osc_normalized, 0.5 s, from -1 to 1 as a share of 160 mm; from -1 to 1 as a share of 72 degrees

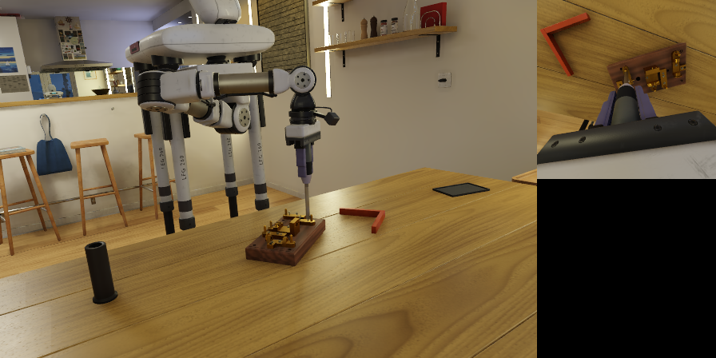R 646 0 176, -1 0 -100, 50 -86 0, 31. Base. Camera 1426 -564 399, -84 49 -24, 52 85 -7

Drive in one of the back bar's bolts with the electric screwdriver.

[0.001, -0.008, -0.013, 0.000, 0.000, 0.000, 0.99, 0.000, 0.000, 0.000]
